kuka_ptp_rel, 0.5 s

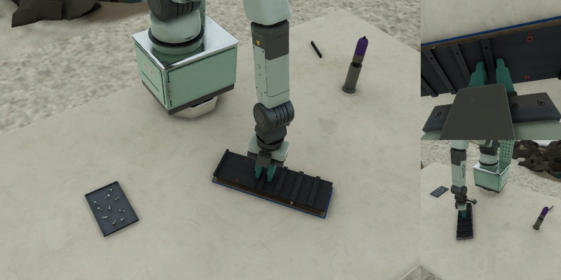R joints -5 53 -2 113 6 13 53, 426 -6 39, 0 0 -100, -82 -57 0, 22. Camera 944 -500 898, -59 36 -72, 53 85 -1

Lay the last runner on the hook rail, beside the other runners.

PTP_REL {A1 -5.24, A2 -6.27, A3 -0.13, A4 7.28, A5 0.41, A6 -1.13, A7 1.22}
GRIP(28.4)
